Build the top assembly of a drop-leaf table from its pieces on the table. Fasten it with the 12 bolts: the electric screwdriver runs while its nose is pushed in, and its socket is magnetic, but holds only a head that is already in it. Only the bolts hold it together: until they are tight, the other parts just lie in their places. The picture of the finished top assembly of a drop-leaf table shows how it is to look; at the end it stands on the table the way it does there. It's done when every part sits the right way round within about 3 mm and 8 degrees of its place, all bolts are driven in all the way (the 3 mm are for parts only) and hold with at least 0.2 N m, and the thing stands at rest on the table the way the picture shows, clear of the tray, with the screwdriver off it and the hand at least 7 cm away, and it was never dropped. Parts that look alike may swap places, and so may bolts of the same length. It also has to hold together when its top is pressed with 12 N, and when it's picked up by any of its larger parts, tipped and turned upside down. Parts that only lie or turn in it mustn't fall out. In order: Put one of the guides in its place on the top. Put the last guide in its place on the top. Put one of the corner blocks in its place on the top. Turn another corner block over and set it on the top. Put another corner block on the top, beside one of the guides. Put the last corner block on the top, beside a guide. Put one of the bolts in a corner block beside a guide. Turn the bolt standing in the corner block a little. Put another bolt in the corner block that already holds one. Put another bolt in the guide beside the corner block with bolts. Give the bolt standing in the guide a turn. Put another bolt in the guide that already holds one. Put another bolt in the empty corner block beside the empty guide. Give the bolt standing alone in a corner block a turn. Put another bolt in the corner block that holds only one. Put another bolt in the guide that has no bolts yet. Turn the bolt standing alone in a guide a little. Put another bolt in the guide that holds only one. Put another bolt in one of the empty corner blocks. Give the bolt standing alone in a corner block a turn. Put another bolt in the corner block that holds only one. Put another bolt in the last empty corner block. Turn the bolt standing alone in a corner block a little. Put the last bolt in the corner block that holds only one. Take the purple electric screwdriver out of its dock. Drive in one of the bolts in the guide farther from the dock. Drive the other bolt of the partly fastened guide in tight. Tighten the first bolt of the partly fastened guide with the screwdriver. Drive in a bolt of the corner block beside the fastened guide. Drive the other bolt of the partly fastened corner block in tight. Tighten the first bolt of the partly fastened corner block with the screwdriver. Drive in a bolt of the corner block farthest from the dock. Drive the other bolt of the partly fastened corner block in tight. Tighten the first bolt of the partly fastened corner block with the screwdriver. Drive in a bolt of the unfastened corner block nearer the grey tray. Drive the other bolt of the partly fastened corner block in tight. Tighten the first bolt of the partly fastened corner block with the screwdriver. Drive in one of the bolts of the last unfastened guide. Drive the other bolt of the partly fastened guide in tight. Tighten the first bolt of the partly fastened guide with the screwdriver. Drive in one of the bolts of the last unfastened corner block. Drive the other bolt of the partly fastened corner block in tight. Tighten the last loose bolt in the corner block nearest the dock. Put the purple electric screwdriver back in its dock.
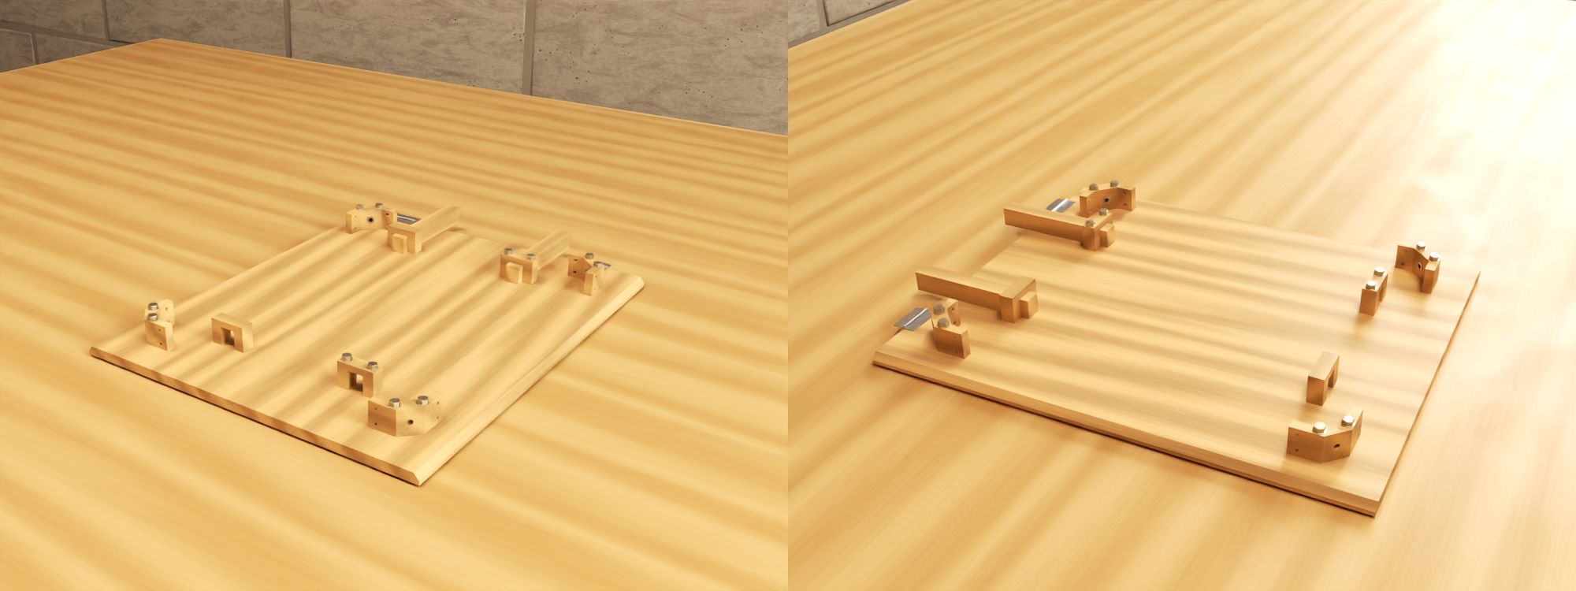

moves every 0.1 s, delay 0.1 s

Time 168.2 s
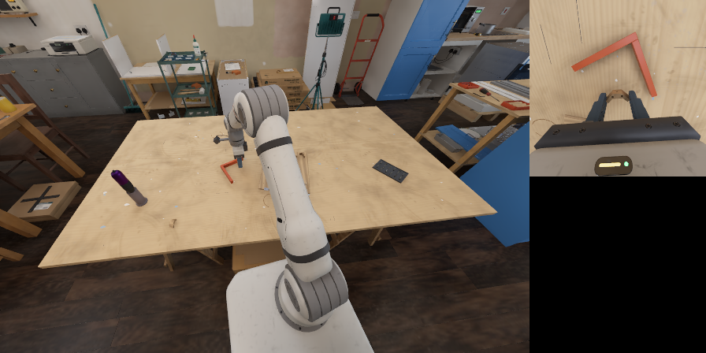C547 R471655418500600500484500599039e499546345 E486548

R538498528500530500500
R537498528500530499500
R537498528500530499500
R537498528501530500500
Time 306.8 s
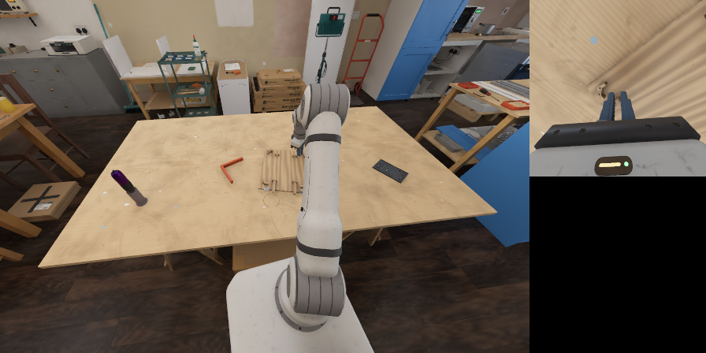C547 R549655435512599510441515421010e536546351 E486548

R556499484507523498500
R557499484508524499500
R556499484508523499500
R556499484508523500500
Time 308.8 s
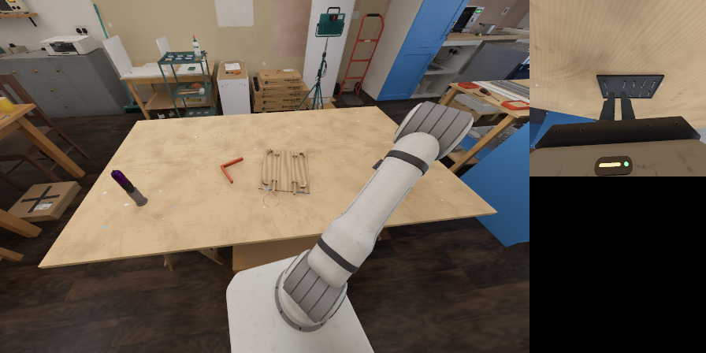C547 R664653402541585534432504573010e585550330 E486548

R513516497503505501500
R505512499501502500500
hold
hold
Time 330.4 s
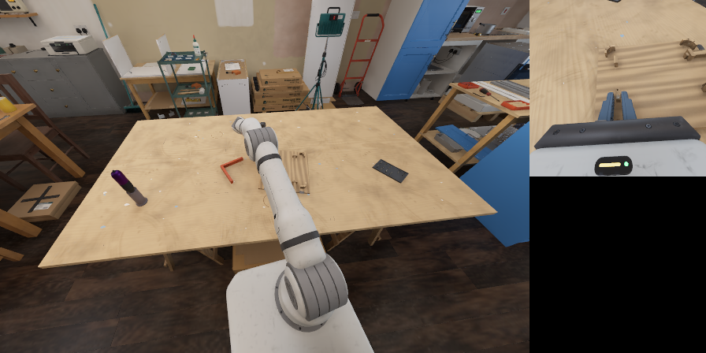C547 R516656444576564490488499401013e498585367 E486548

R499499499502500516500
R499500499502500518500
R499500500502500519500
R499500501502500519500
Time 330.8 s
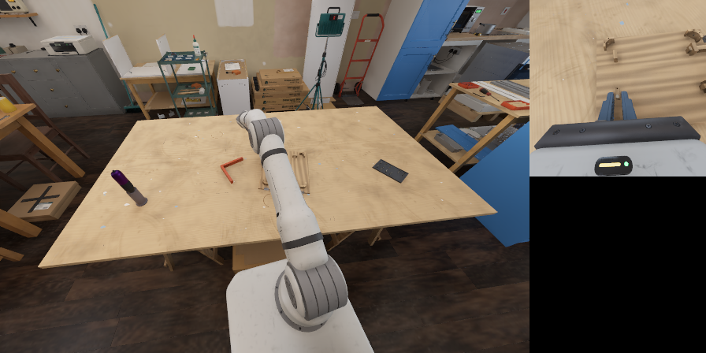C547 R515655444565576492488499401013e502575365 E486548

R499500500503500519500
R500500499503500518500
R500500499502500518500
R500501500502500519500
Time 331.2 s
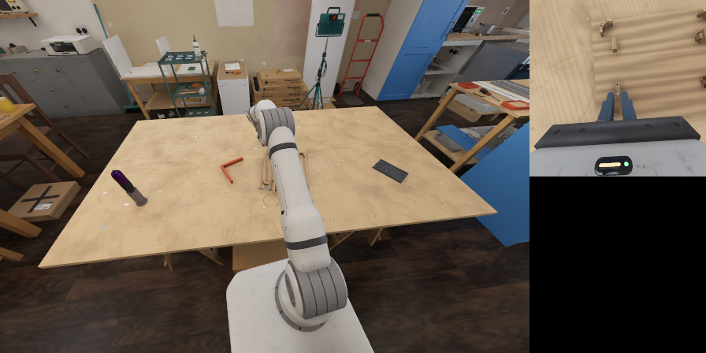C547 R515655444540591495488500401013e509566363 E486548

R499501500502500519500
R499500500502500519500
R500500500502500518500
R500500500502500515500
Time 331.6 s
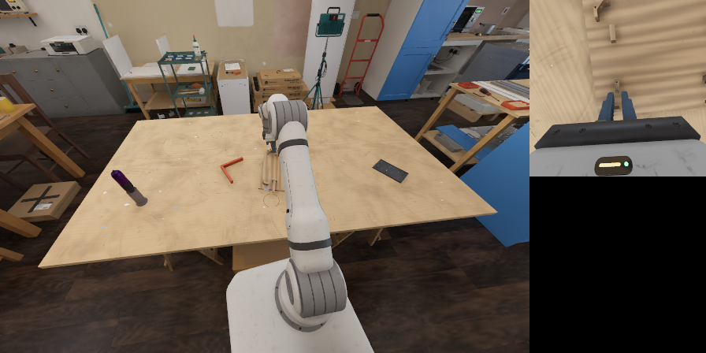C547 R515656444515599498488500401013e517560361 E486548

R500500500502500511500
R499500500501500506500
R500500500
hold
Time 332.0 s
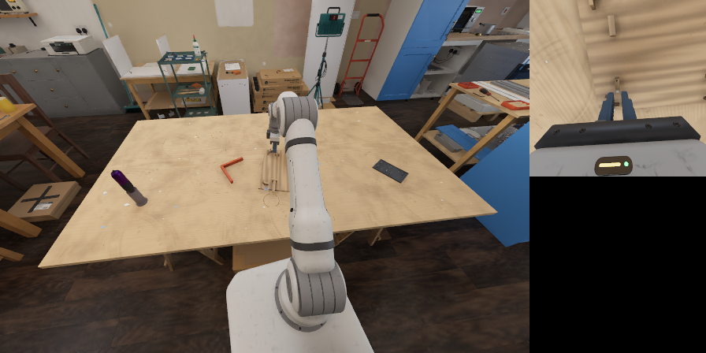C547 R515656444499600500488500401013e521558360 E486548

hold
hold
hold
hold
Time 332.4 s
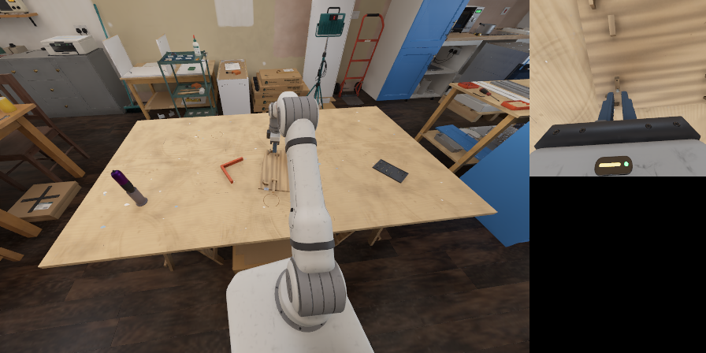C547 R515656444499600500488500401013e522558360 E486548

hold
hold
hold
hold
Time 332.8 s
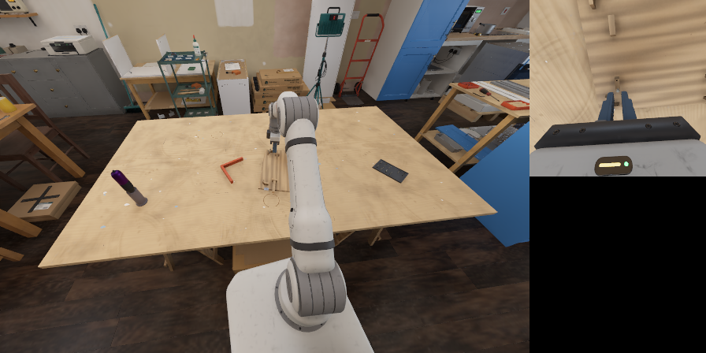C547 R515656444499600500488500401013e522558360 E486548

hold
hold
hold
hold
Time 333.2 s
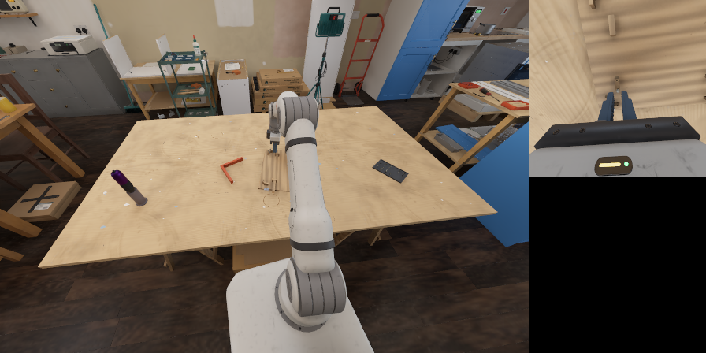C547 R515656444499600500488500401013e522558360 E486548

hold
hold
hold
hold
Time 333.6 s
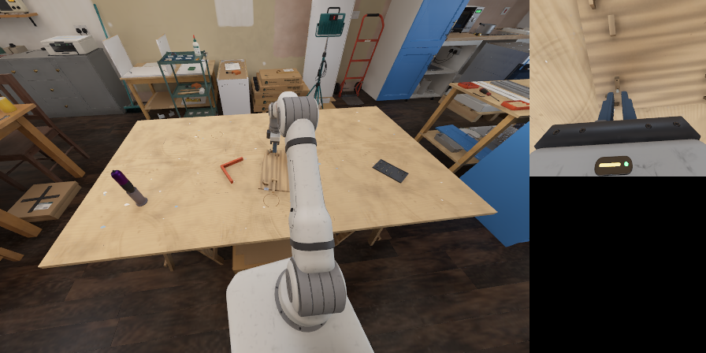C547 R515656444499600500488500401013e522558360 E486548

hold
hold
hold
hold
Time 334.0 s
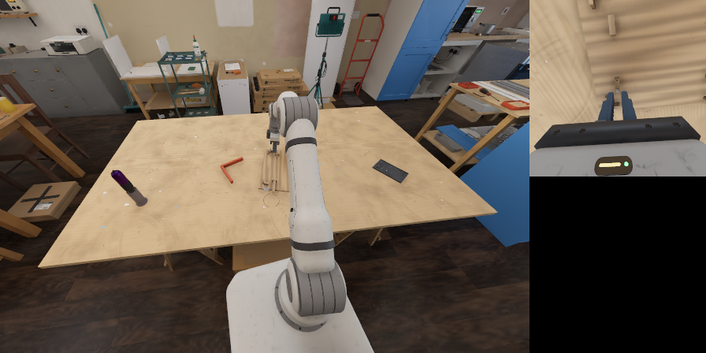C547 R515656444499600500488500401013e522558360 E486548

hold
hold
hold
hold
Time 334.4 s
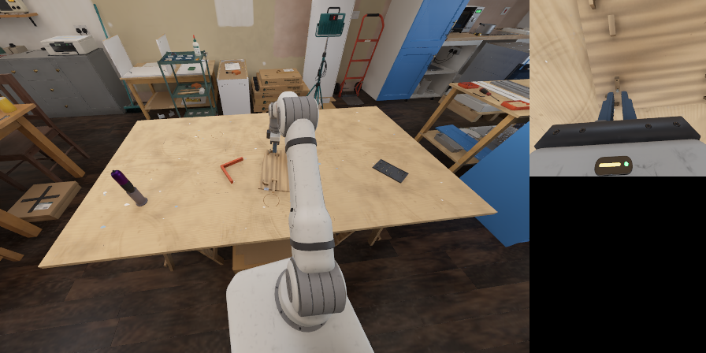C547 R515656444499600500488500401013e522558360 E486548

R500502499
R500505499
R500507499
R500507500
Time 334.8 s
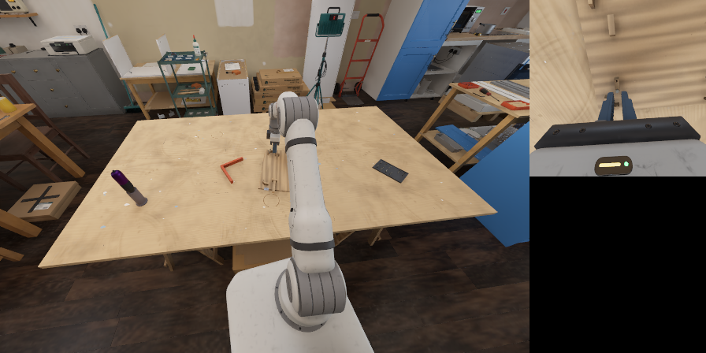C547 R515656444499600500488500401013e522558360 E486548

R500505500
R500504500
hold
hold
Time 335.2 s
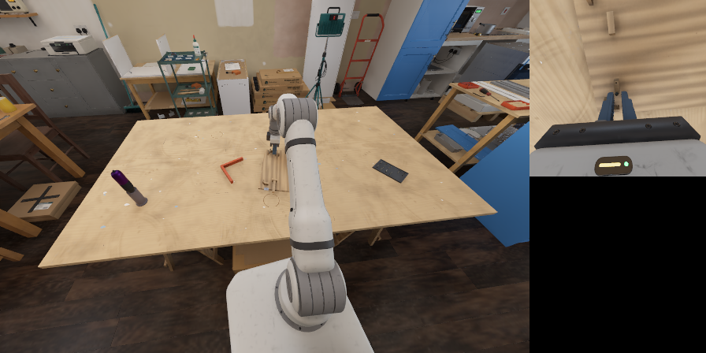C547 R515659444499600500488500401013e521559361 E486548

R500500500500500500487
hold
hold
hold
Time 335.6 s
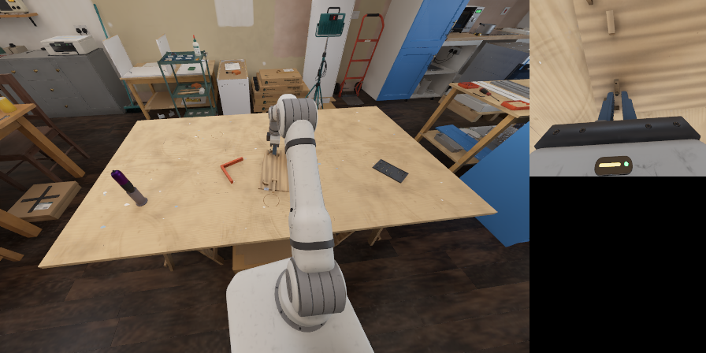C547 R515660444499600500488500401010e521559361 E486548

hold
hold
hold
hold
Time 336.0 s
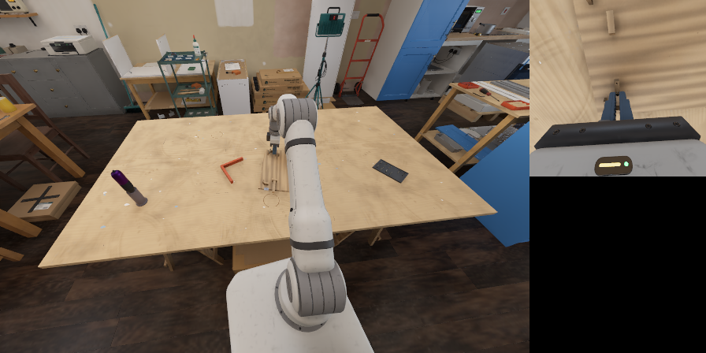C547 R515659444499600500488500401006e521559361 E486548

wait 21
R500499500500500498500
R500499499500500496500
R500500499
R500501500
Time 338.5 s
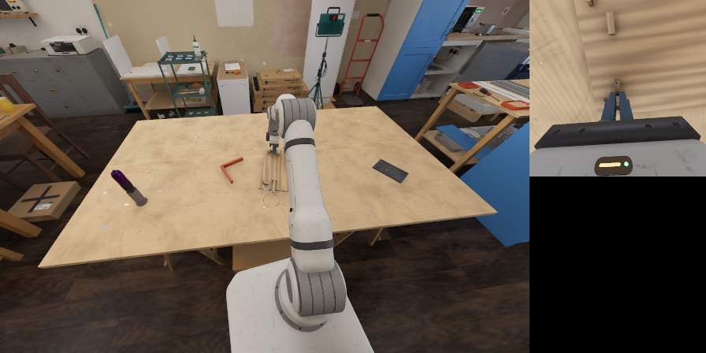C547 R515659443502600500488500401006e521559361 E486548

hold
R500501501
hold
R499502500
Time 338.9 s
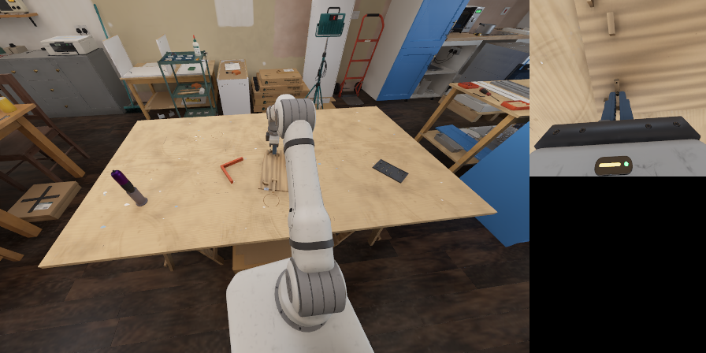C547 R515659444503600500488500401006e520559361 E486548

R500501499
hold
hold
R501501499
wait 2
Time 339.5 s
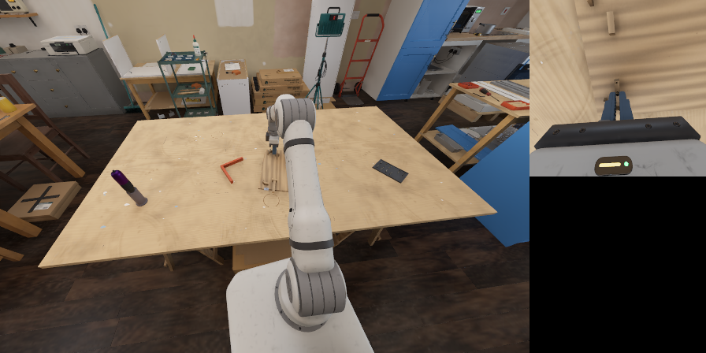C547 R515660444502600501489501401006e520559361 E486548

R501501500499500499500
hold
R500501501
hold
R499501500
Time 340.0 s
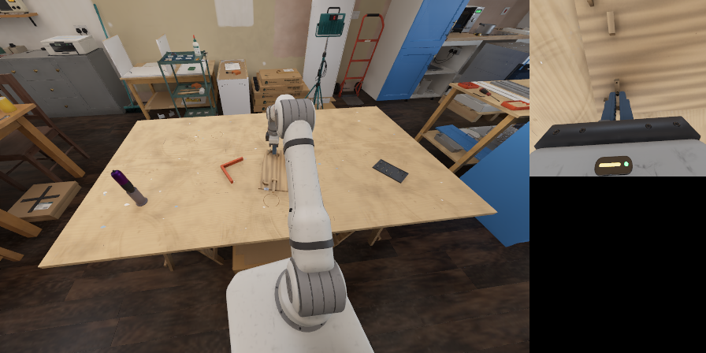C547 R515660444503600500489500401006e520560361 E486548

R499501499
R500501498
hold
R501501498
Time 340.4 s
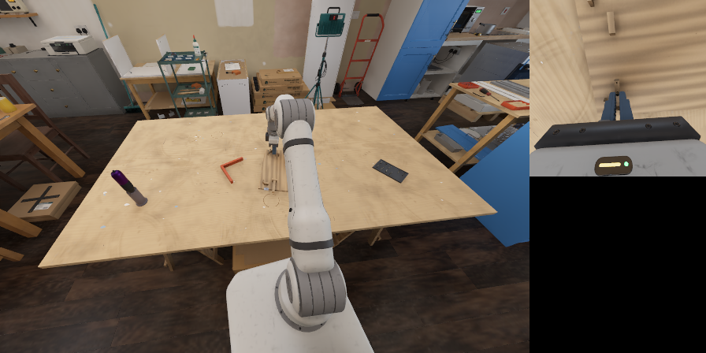C547 R515660444504600500489501401006e520560361 E486548

R502501499
R502501500
R502501501
R501501502
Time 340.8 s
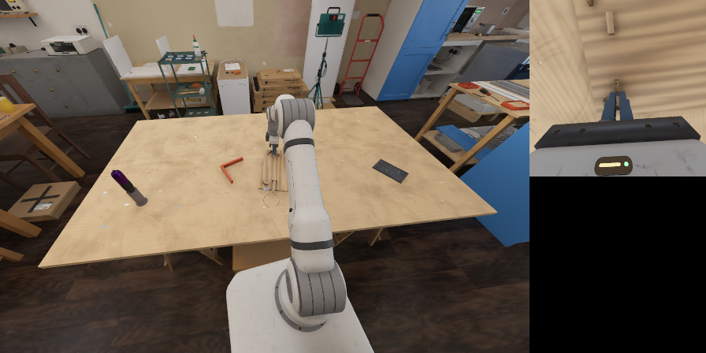C547 R515660444503600500489500401006e520559361 E486548

hold
R500501501
R500501499
hold
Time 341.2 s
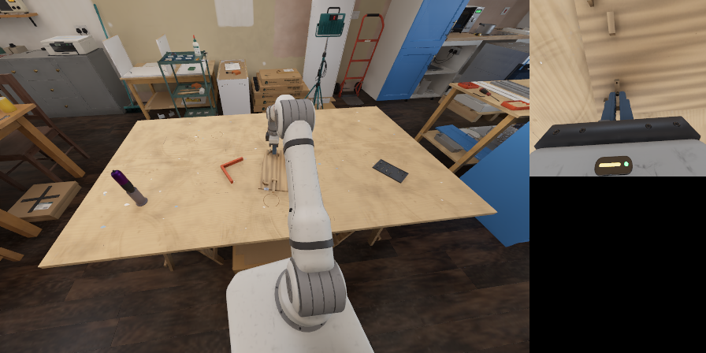C547 R515660444503600499489500401006e520560361 E486548

hold
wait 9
R500501499500501500500
R500501500501508501500
R501502500501515502500
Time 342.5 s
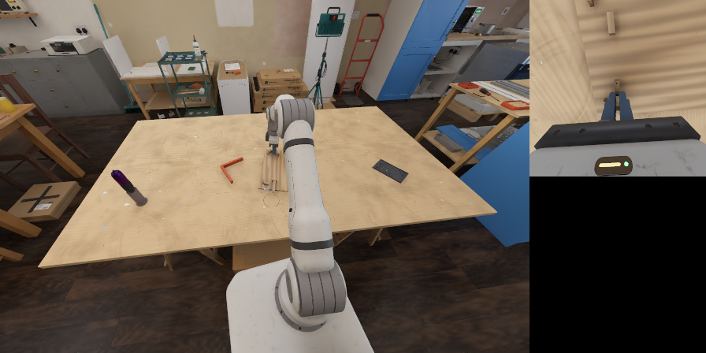C547 R515660444503600500488501401006e520559361 E486548

R501502501501519502500
R500502501500520500500
R500502501500520500500
R501502501500520500500
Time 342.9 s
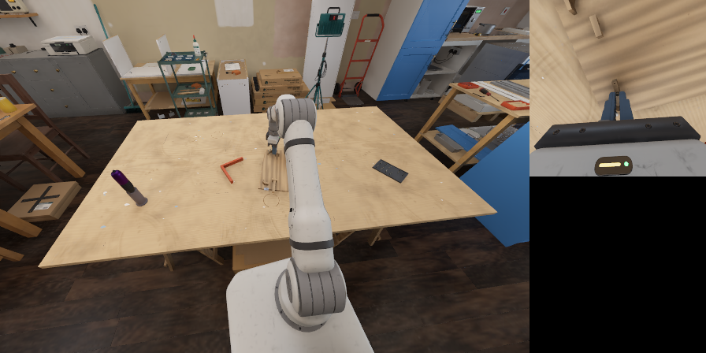C547 R515660444502600501465502406006e521559361 E486548

R501502501500520500500
R501502501500520500500
R501502501500520500500
R501502501500520500500
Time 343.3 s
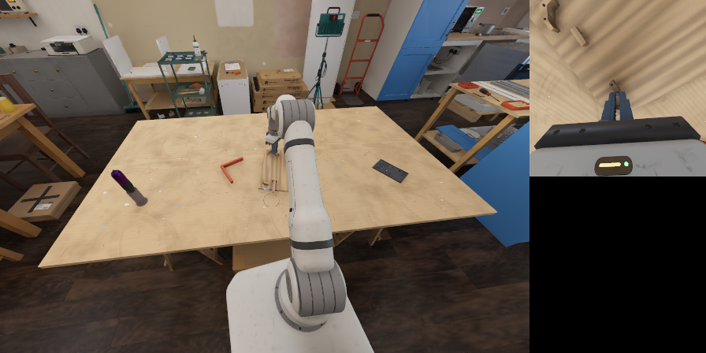C547 R515660444502600500441502419006e521560361 E486548

R501502501500520500500
R501502500500520500500
R501502500500520500500
R501502500500520500500
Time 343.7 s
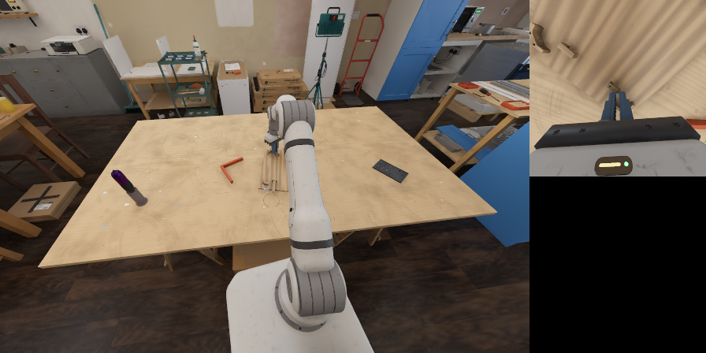C547 R515660445502600500421501439006e521561362 E486548

R501502500500520500500
R501502500500520500500
R501502500500520500500
R501502500500521500500
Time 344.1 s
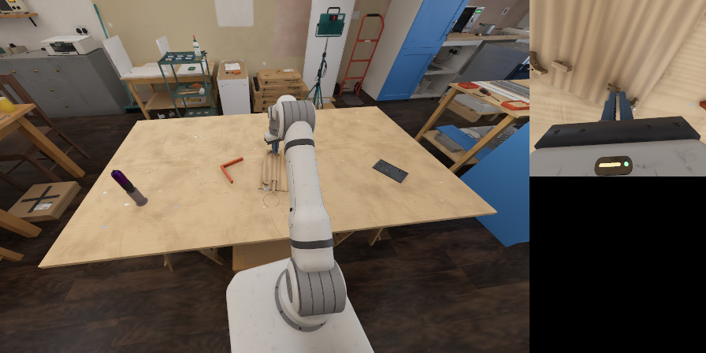C547 R516660445502600500407502463006e521561362 E486548

R501502500500521500500
R501502500500520501500
R501502500500520501500
R501502500500520500500
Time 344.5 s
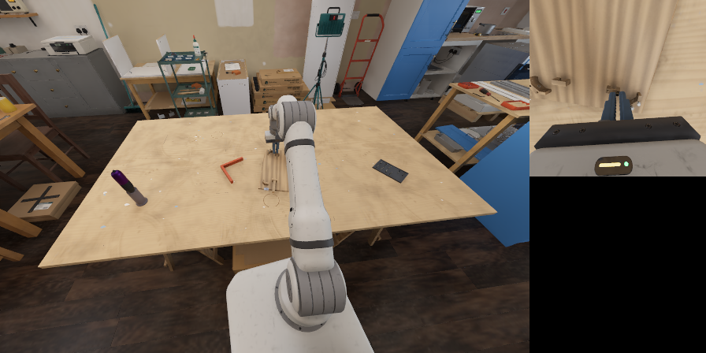C547 R516660445501600499401501490006e522562362 E486548

R501502500499520500500
R501502500500520500500
R501502499500520500500
R501502499500520500500
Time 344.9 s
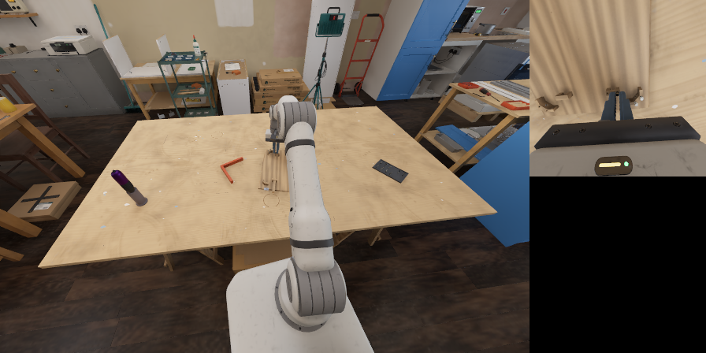C547 R516660445501600498402501518006e522562363 E486548

R501502499500520500500
R501502499500520500500
R501501499500520500500
R501501499500519501500
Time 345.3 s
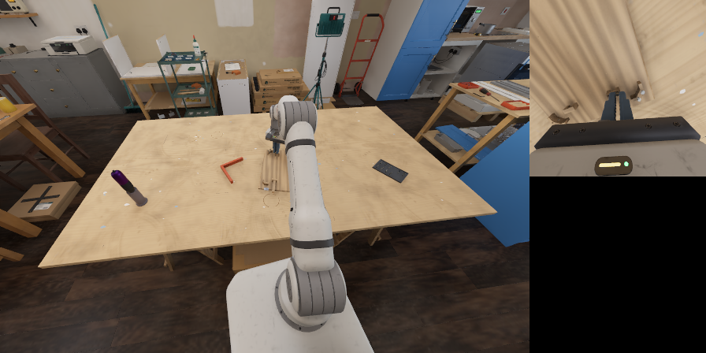C547 R517660445501600499410501544006e522562363 E486548

R501500499500513501500
R500499499
hold
hold
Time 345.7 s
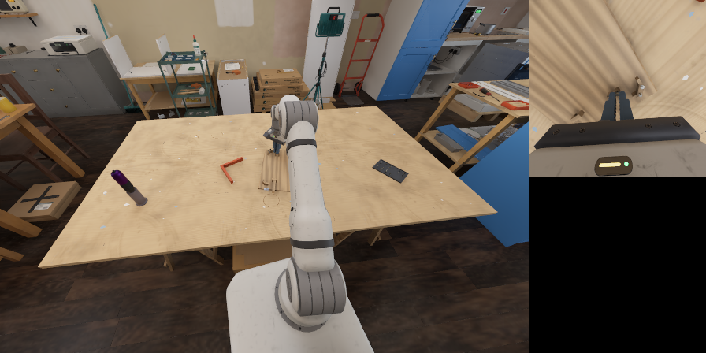C547 R517660444499600499420500559006e523561362 E486548

hold
R500499500
hold
hold
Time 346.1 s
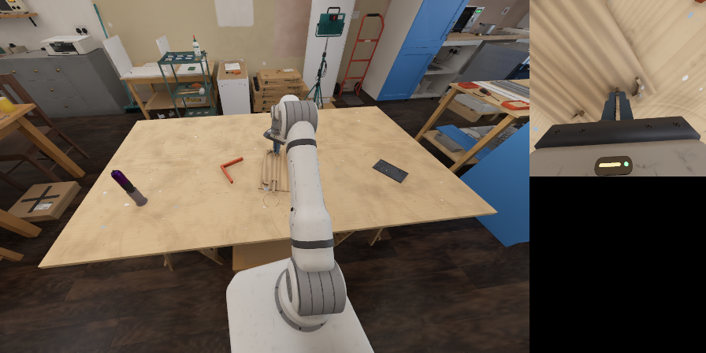C547 R517659444500600498420501560006e523561362 E486548

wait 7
R500500500500503500500
R501501499500510500500
R501502499500517500500
R500501499500519500500
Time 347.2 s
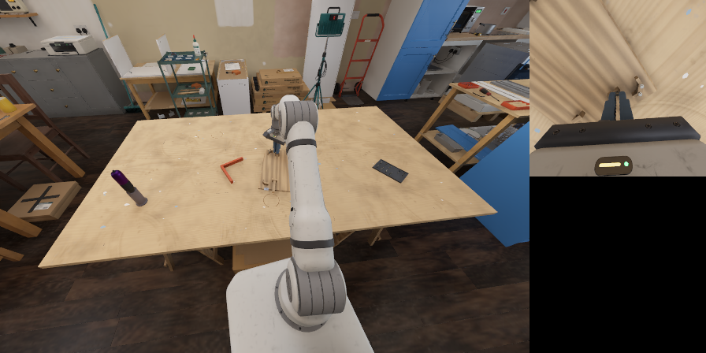C547 R517659444499600498421501562006e523561362 E486548

R500502499499520500500
R500502498500520500500
R501502498500520500500
R501502498500519500500
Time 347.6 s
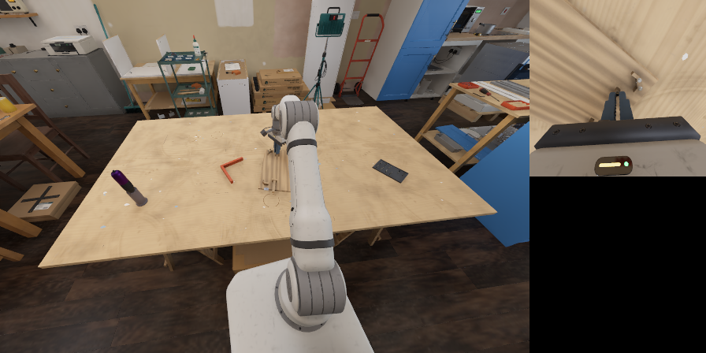C547 R517660444499600498444501583006e523561362 E486548

R501502499499520500500
R501502499499520500500
R500502499500520500500
R500502499500520500500
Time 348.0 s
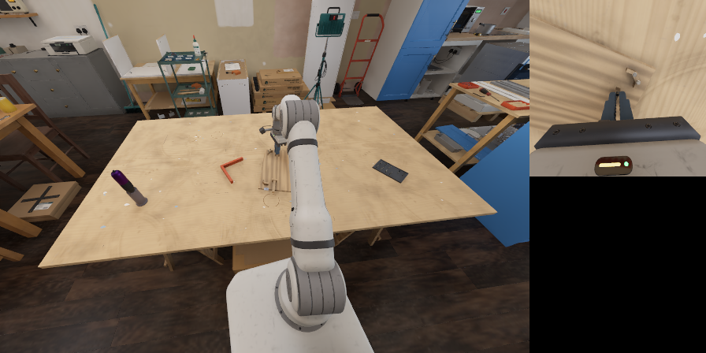C547 R517660444498600499466501594006e524561362 E486548

R499502499500520500500
R500502498500520500500
R500502498500519500500
R500502498500519500500
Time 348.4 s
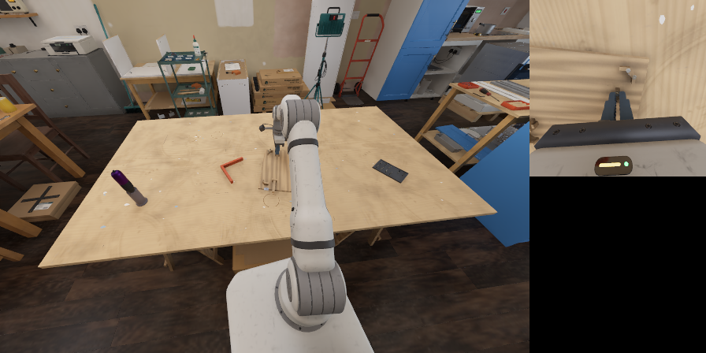C547 R517660444498600499497501600006e524560361 E486548

R500502499499520500500
R499502499500520500500
R499502499500520500500
R499502498500520500500
